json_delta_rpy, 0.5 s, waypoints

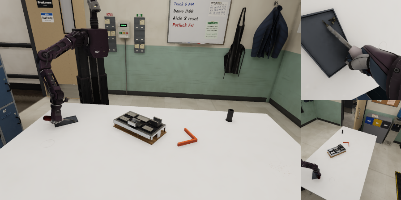R 331 -486 19, -54 -32 -78, 83 -2 -56, 0, tips 30 53 86, 16 29 60, 5 28 60, -7 25 56, -18 24 54. Base. Camera 1539 -703 671, -68 61 -41, 66 75 2

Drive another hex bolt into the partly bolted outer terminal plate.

{"arm": {"position": {"x": -10.6, "y": 9.2, "z": 0.0}, "rotation": {"roll": 0.0, "pitch": -0.3, "yaw": -4.5}, "thumb": {"thumb_x": -1.3, "thumb_y": 2.1, "thumb_z": -1.1}, "index": {"index_x": 1.3, "index_y": 9.0, "index_z": -14.9}, "middle": {"middle_x": -0.3, "middle_y": 10.6, "middle_z": -9.9}, "ring": {"ring_x": -1.2, "ring_y": 10.7, "ring_z": -10.0}, "little": {"little_x": -0.3, "little_y": 10.3, "little_z": -16.1}}, "base": {"forward": 0.0, "left": -0.1, "turn_left": 0.0}}
